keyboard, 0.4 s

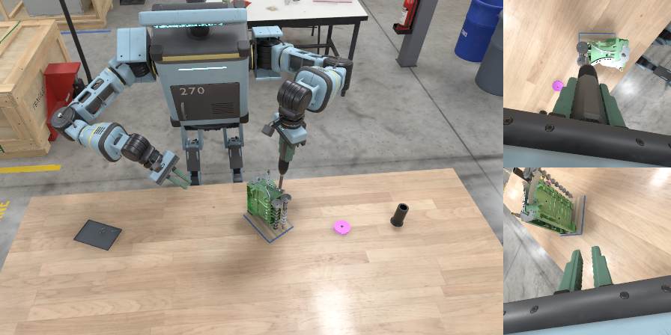R -232 971 859, 71 69 -13, -53 40 -75, 15. L 99 785 814, -5 100 1, -42 -3 90, 31. Base. Camera 1191, 0 72 69, 100 0 0

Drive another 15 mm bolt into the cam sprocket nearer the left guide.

R> a71 f39 s12 i19 e25 j7 L> d11 f17 s5 l2 x31
